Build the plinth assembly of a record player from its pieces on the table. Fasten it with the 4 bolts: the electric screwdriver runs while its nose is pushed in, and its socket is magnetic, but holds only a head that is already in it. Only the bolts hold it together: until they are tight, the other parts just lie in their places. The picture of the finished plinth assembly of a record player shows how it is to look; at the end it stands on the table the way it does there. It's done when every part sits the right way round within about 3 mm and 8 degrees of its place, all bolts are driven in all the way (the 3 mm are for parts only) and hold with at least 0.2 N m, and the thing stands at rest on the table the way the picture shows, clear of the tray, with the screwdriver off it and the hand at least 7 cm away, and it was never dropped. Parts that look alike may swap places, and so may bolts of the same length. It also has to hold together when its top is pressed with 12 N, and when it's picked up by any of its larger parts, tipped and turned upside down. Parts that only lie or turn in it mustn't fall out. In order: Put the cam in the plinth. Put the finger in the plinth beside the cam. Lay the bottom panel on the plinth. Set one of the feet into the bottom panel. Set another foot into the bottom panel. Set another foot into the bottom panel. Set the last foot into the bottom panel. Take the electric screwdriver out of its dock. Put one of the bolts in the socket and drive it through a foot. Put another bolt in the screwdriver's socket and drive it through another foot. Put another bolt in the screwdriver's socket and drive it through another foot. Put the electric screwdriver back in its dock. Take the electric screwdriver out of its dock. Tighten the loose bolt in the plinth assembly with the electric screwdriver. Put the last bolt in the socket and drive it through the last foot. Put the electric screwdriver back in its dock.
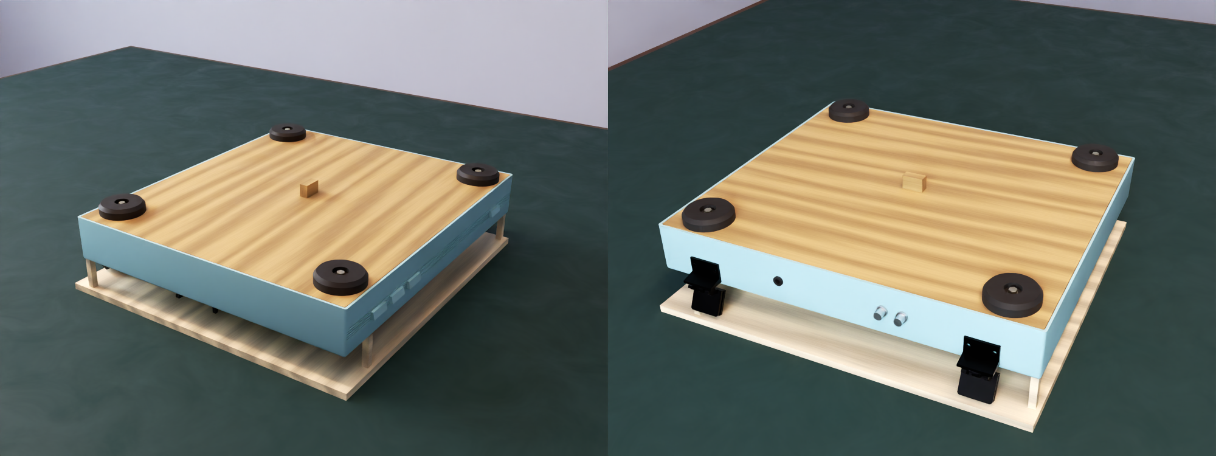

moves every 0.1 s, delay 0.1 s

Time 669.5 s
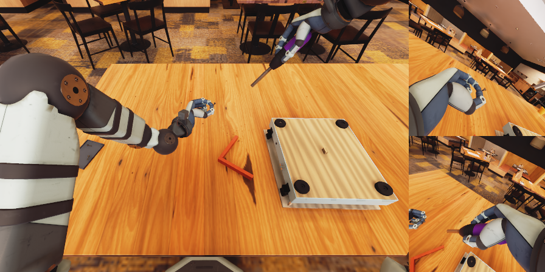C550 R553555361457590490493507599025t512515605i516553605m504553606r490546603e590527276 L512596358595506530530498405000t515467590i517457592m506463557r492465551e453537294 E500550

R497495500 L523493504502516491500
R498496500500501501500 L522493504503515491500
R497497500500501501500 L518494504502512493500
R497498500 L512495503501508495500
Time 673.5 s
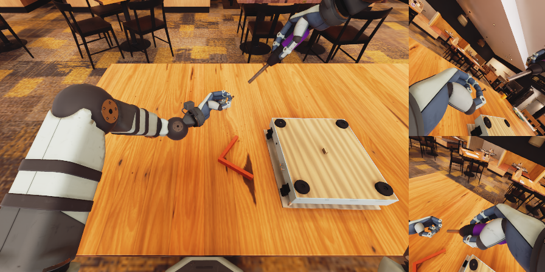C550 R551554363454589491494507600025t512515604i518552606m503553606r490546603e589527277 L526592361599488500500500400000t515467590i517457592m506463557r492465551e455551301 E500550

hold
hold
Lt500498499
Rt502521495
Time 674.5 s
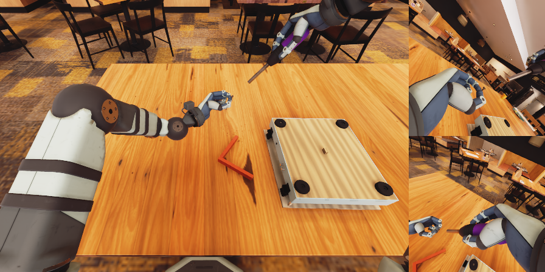C550 R551554363454589491494507600025t513515605i518552606m503553606r490546603e589527277 L526592361599488500500500400000t515467591i517457591m506463557r492465551e455551301 E500550

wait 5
Li500502499
hold
hold
hold
hold
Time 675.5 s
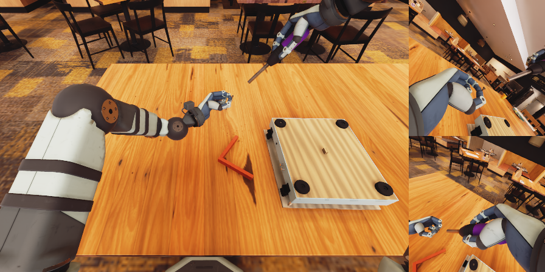C550 R551554363454589491494507600025t513515605i518552606m503553606r490546603e589527277 L526592361599488500500500400000t515467591i516457592m506463557r492465551e455551301 E500550

Lt500497498
Ri498489496
hold
Ri499489496
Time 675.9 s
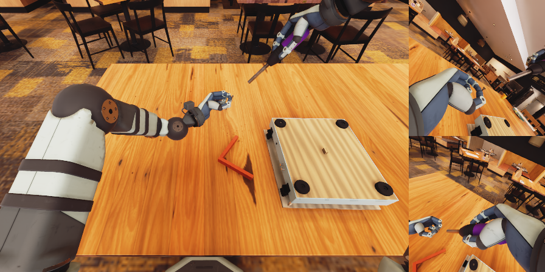C550 R551554363454589491494507600025t513515605i517552606m503553606r490546603e589527277 L526592361599488500500500400000t515467591i516457592m506463557r492465551e455551301 E500550

Rm501491496
hold
hold
hold
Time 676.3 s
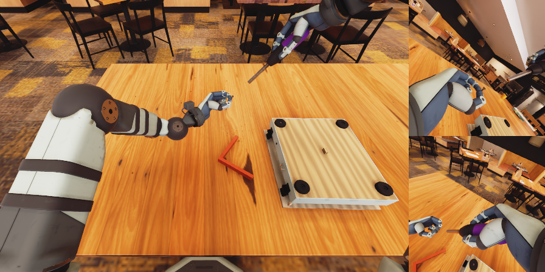C550 R551554363454589491494507600025t513515605i517552606m504553606r490546603e589527277 L526592361599488500500500400000t515467591i516457592m506463557r492465551e455551301 E500550

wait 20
Li500501499
hold
hold
hold
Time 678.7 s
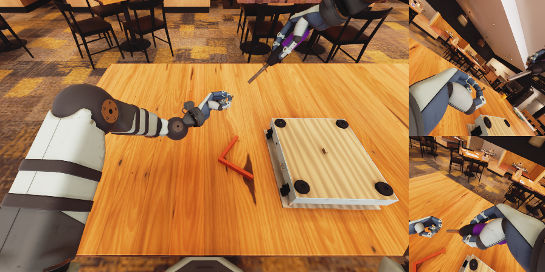C550 R551554363454589491494507600025t513515605i517552606m504553606r490546603e589527277 L526592361599488500500500400000t515467591i516457591m506463557r492465551e455551301 E500550

hold
hold
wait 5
Li500502500
hold
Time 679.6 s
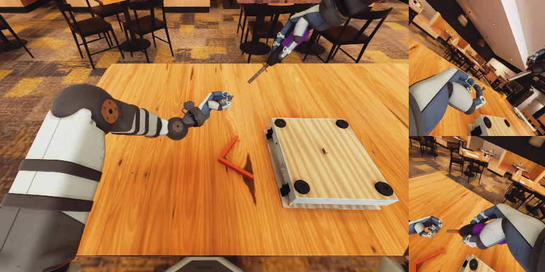C550 R551554363454589491494507600025t513515605i517552606m504553606r490546603e589527277 L526592361599488500500500400000t515467590i516457591m506463557r492465551e455551301 E500550

hold
hold
hold
hold
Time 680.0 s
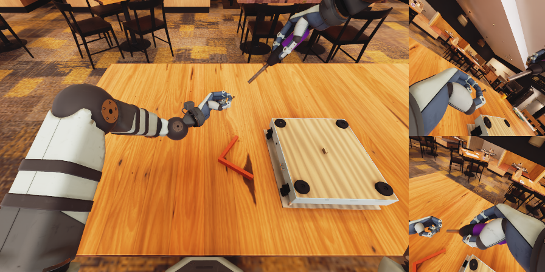C550 R551554363454589491494507600025t513515605i517552606m504553606r490546603e589527277 L526592361599488500500500400000t515467590i516457592m506463557r492465551e455551301 E500550

hold
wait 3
R496501498499502500500
R493504497498505500500 L499498499500498501500i500503498
R489509496496508499500 L499498499501497501500
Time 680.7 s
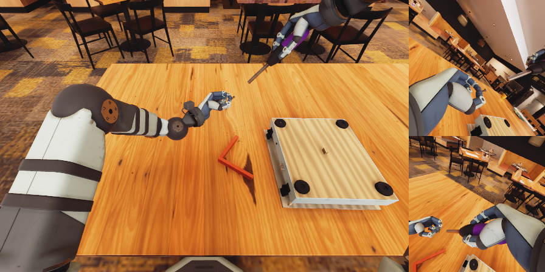C550 R551554363454588491495508600025t513515605i517552606m504553606r490546603e589527277 L526592361599488500500500400000t515467590i516457592m506463557r492465551e455551301 E500550

R485512496494511499500 L499498498501496501500
R483513496494512499500 L499499498501495502500
R485513496495510498500 L499499498501494502500
R489511497497506499500 L499499498500495501500
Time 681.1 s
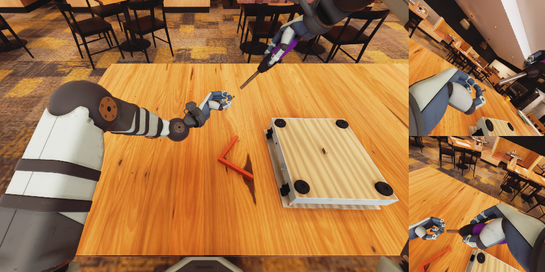C550 R545560362454588491510515598025t513515605i517552606m504553606r490546603e587527278 L526592361599490506506501400000t515467590i516457592m506463557r492465551e456549300 E500550

R491509498498503500500 L499498498500497501500
R494506498 Li501503498
R496502498 L500499499500499500500
hold
